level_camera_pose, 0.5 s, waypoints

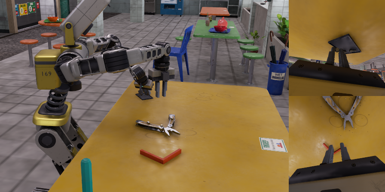R 82 505 1432, 0 100 0, 91 0 42, 22. L 31 707 2030, 26 79 56, -91 0 42, 13. Base. Camera 747, 0 34 94, 100 -1 0
R520626608500600500591500542022 L508677757526579556409500542013 B500500500

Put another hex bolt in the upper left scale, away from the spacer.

L519671711509599512405505532000
